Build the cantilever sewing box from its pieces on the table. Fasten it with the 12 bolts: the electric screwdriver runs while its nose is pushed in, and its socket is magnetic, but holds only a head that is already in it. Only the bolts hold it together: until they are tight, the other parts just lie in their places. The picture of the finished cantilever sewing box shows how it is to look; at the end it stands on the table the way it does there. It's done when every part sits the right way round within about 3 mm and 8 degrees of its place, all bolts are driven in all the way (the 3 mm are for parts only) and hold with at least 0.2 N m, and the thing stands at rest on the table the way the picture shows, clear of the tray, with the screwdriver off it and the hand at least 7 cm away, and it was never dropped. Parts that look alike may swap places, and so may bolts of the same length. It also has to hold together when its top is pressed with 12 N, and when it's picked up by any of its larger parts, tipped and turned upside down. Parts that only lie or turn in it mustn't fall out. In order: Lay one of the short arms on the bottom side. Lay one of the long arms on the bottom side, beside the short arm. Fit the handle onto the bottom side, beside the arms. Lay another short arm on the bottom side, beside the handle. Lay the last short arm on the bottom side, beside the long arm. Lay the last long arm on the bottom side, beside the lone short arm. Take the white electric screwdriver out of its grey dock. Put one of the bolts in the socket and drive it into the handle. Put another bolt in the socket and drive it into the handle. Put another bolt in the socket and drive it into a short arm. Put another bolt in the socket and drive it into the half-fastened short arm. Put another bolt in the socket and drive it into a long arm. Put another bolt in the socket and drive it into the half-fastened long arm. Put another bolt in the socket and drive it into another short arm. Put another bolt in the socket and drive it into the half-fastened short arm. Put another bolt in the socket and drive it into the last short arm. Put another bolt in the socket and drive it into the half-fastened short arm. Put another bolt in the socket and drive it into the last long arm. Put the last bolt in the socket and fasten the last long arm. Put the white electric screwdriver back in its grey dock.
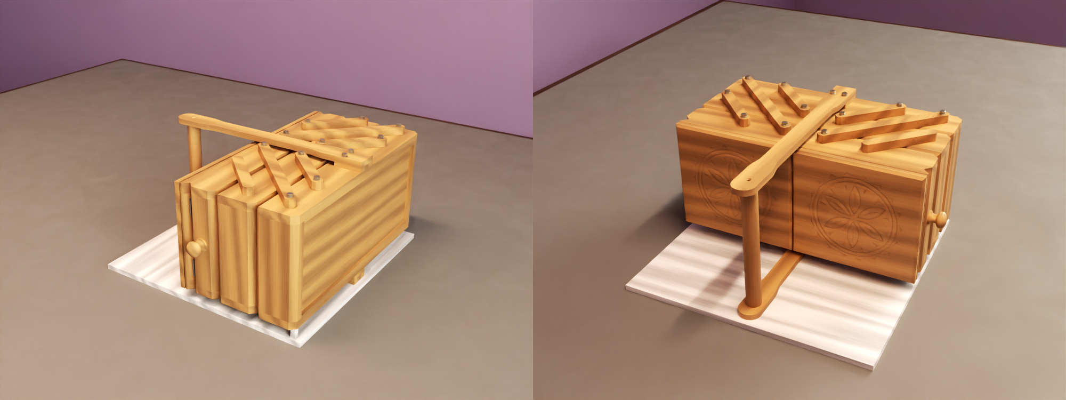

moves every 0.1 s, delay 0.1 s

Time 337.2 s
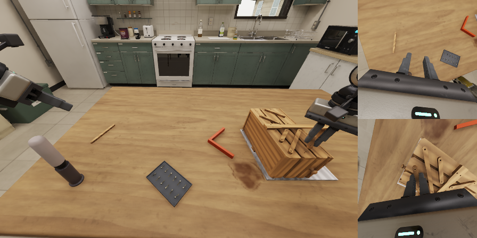C538 R603580320499600500429500571010e625539253 L417551330530582549586500448031e369532243

R500507500
R499504500
hold
hold
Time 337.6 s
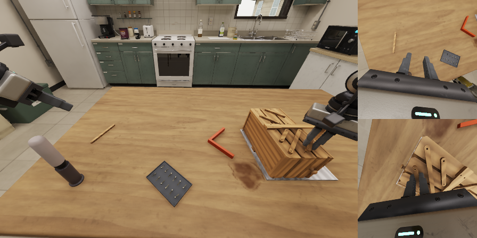C538 R603582320499600500429499571010e626539253 L417551330530582549586500448031e369532243

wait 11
R500501500
R500502500
R500504500
R501505500
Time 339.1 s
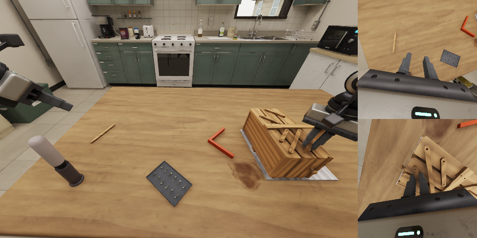C538 R603583321499600500429499571010e626540253 L417551330530582549586500448031e369532243

R501504500
R500504500
R500504500
R500504500
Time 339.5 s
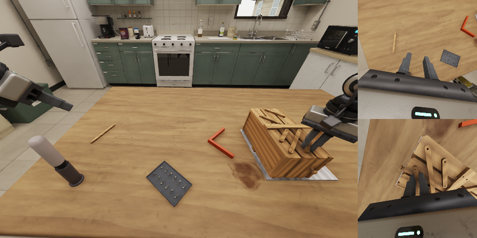C538 R603585321499600500429499571010e626540252 L417551330530582549586500448031e369532243

hold
R500502500
hold
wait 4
R500502500499499500514
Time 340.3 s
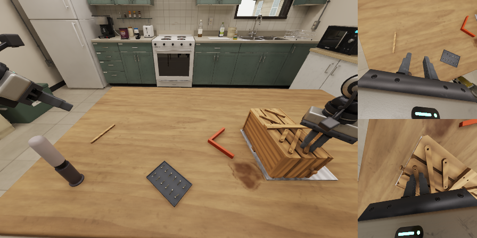C538 R603585321500600500429499571010e626540252 L417551330530582549586500448031e369532243

R500502500499499500509
R500501500
hold
hold
hold
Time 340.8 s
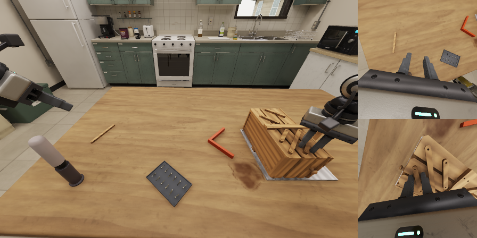C538 R603585321500600500429500570019e626540253 L417551330530582549586500448031e369532243

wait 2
R500498500
R500493500
R500487500500500500509
R500481500
R500478500500500500509
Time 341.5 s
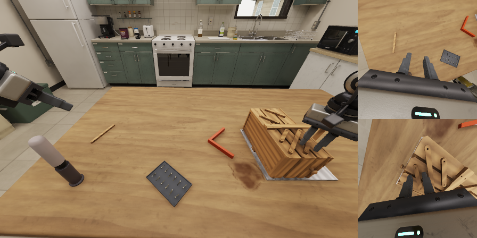C538 R603581320500600500429500570028e625539253 L417551330530582549586500448031e369532243

R500480500
R500486500e500494502
hold
R500498500
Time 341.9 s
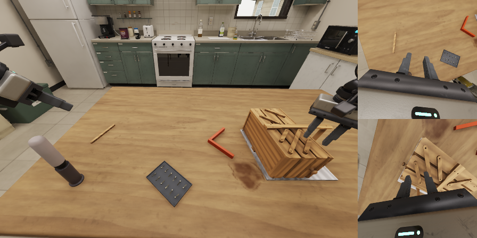C538 R603574321500600500429500570034e625537254 L417551330530582549586500448031e369532243

hold
R500500500
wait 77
B498500503
R497500503 L497500498500499500500 B493500511
R491500508500498500500 L491500493500497500500 B486500523
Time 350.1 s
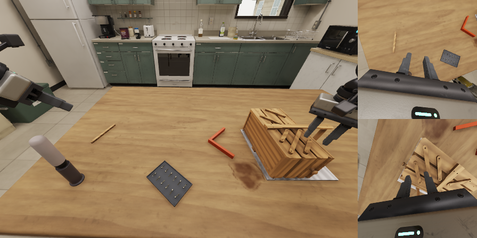C538 R603575321500600499429500570034e625538254 L417551330529582549586500449031e369531243

R485499514501496500500 L484499487500496500500 B478499535
R481499517501495500500 L480499484500495500500 B471499546
R480499517500495500500 L480499483500495500500 B465498556
R480500516500495500500 L481500484500495500500 B461498565
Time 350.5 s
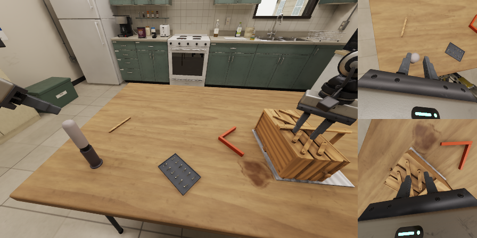C538 R595574328499600500424500565034e621539263 L409551324526582551589500455031e369530233

R483500514500495500500 L483500486500495500500e501500479 B457497571
R486500511500496500500e492501515 L486500488500496500500 B454497575
R489499509 L490499490e501501487 B452496578
R492499506501498500500 L493499493500498500500 B452496579
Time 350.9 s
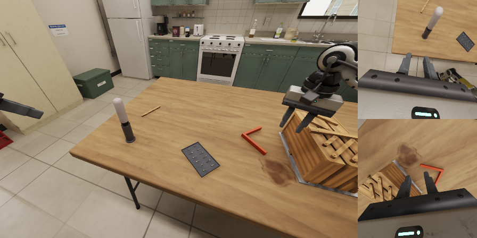C538 R589573333499600499421500561034e618540270 L403550319523582553592500460031e369528225

R495501503 L496501497 B452497578
R499500501 L500500500 B455497574
R504500497500501500500 L503500503500501500500 B458497569
R509501494500502500500 L508500507500502500500 B463498562
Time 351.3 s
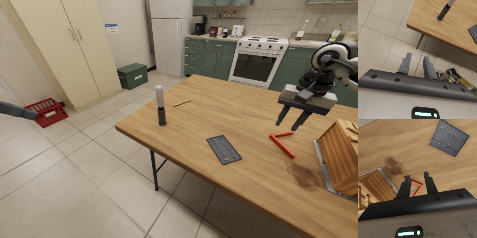C538 R588573333500600500420500560034e618540271 L403550319523582553592500461031e369528225

R512501492500503500500 L511500509500503500500 B468499553
R514500490500504500500 L513501512500504500500 B474499542
R518501486500504500500 L517500514500504501500 B481499531
R521501484500505500500 L520500515499505501500 B488499519
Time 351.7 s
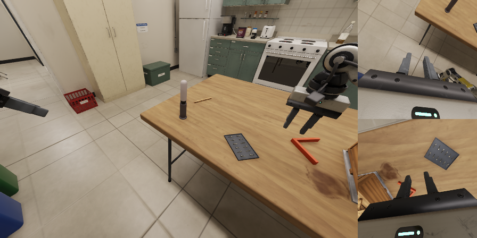C538 R594573329500600500423500564034e621539265 L408550323525582552590500456031e369529232

R520501483500505500500 L520500517499505500500 B496500508
R518500483500505500500 L519501516500505500500e502501524 B507500501
R514500486500504500500 L516501512500504500500 B519500499
R509501493 L510501509500502500500 B531500500
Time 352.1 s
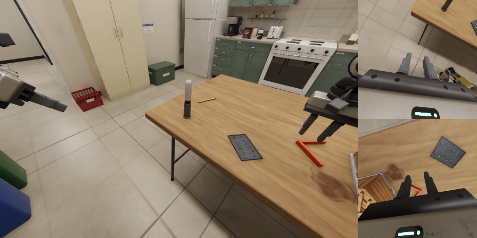C538 R602574322500600501428500570034e625538256 L416551329529582550586500450031e369531243

R504502498499501500500 B542501500
R502500499 L501500503 B551500500
B559500500
B564500500
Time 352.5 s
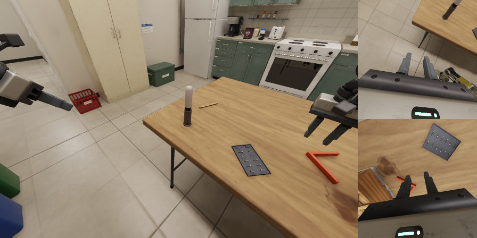C538 R603574320500600500429500570034e625537254 L417551330529582549586500449031e369532244

B566500500
B565500500
R500500500 L500500499 B563500500
B558500500
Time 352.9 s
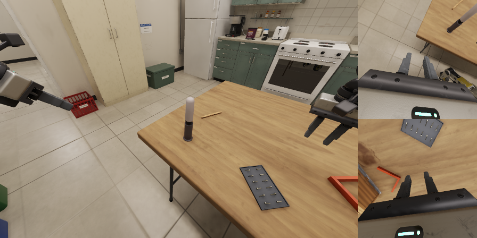C538 R603574320500600500429500570034e625537254 L417551330529582549586500449031e369532244

B551500500
B542500499
B531500499
B519500500
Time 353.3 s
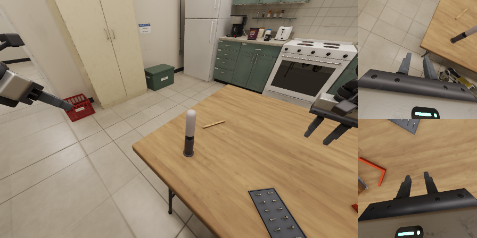C538 R603574320500600499429500570034e625537253 L417551330529582549586500449031e369532242

B508500500
R501499497 L502499500500501500500 B503500493
R506500493500502500500 L507499504500502500500 B503500482
R512501487500504500500 L514500510500504500500 B507500469
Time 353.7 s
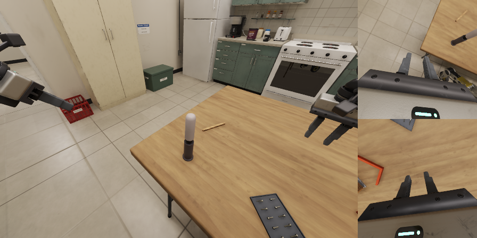C538 R604574319500600500429500571034e626537253 L418551331530582549585500448031e370532246

R516501483500505501500 L519500513500505500500 B511500458
R517500481500505501500 L521500514500505500500e505500522 B514499447
R516500481500505500500e504492476 L520500513500505500500 B516499439
R514501481500505500500 L519500511500504500500e506500519 B517499431
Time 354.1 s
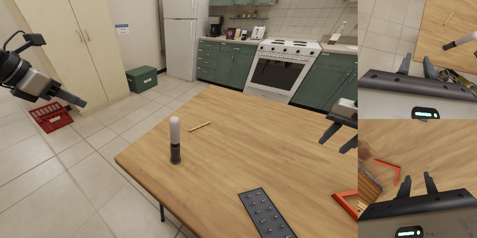C538 R611575312500600500435500576034e628534243 L426551336534582546581500442031e372534255

R512500484500504500500e502497481 L515501510500503500500 B518499426
R509499487500503500500 L512500508501503500500e504499512 B519499422
R507501491 L509501505500503500500 B519498421
R504500495500501500500 L506498503 B519498422
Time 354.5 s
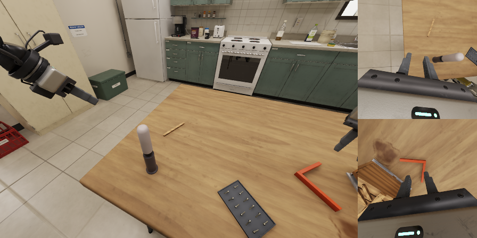C538 R615575306500600500438500579034e629532236 L432551340536582545578500438031e374534261

B519499425
R498500502 L498500499 B517499429
R496499506500499500500 L493500497501499500500 B516499435
R494499509500498500500 L491499494501497500500 B514499443
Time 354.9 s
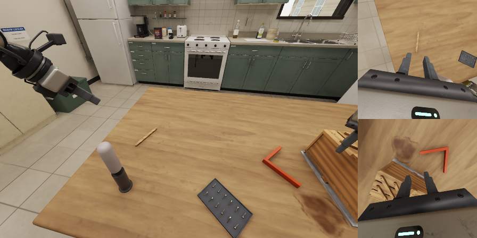C538 R615575307499600500438499579034e629532236 L431552340536582545578500438031e374534260

R491500512500497500500 L488500492500496500500 B511500453
R488500515500496499500 L484501490500496500500 B508500464
R486499517500495499500 L481500488500496500500 B506500476
R484499520500495500500 L479499487500495500500 B503500488
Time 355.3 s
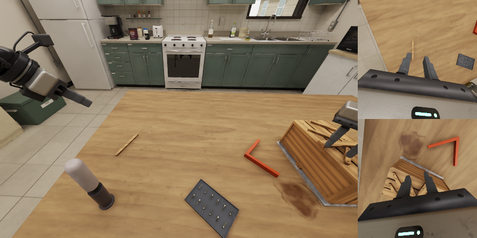C538 R610575313500600500434500575034e628535244 L425552336533582547582500443031e371533253

R483500521500495500500 L479500487500495500500
R485500517500495500500 L482500487500495500500
R489500512 L488500491
R495500506500498500500 L495500496500499500500
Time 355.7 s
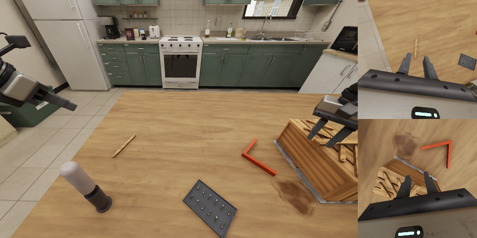C538 R604575320500600500429500571034e626538253 L418552331530582549586500448031e369532244

R498500502 L498500498500499500500
R499500501 L499500499
L499500500
hold
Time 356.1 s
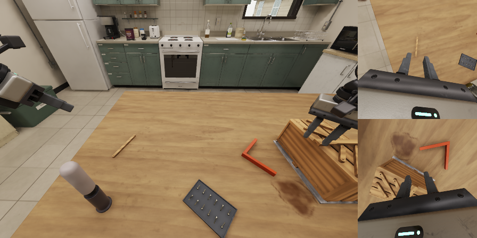C538 R603575321500600500429500570034e625538254 L417552330529582549586500449031e369532243

hold
hold
R500500500
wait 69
L500502500
L501506502
L503512504500499500500
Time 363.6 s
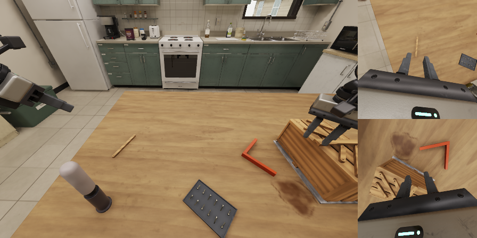C538 R603575321500600500429500570034e625538254 L417553330529582549586500449031e369532243

L505520506
L507530509500498500500
L509538511500498500500
L510542512500497500500
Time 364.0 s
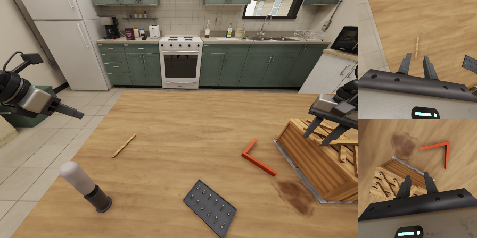C538 R603575321500600500429500570034e625538254 L420565334528582550587500451031e370533245

L510544512500497500500
L510545512500497500500
L510546512500497500500
L511546512
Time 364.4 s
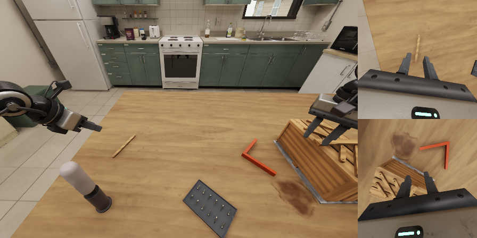C538 R603575321500600500429500570034e625538254 L424584339526582551589500455031e371538251

L512545512500498500500
L510542512500497500500
L509536511501497500500
L506528508e506510512
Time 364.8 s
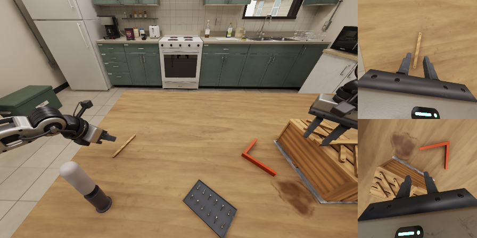C538 R603575321500600500429500570034e625538254 L429602344524582552591500458031e374545258

L504519506500499500500
L502509504
L501504501
hold
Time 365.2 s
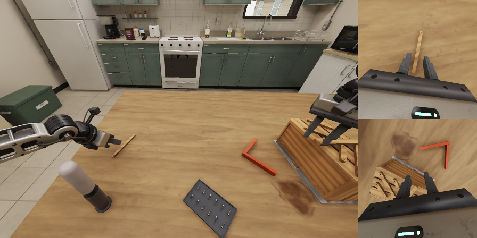C538 R603574321500600500429500570034e625538254 L430607346524582552591500459031e375547261

hold
L500500500
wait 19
L500501499
L500502498500500500503
L498506495
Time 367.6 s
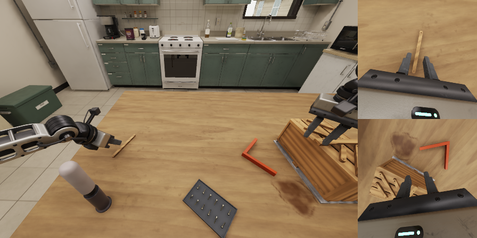C538 R603574321500600500429500570034e625538254 L430607346524582552591500459034e375547260

L497510492500500500493
L496514489
L496517488500500500497
L496517491
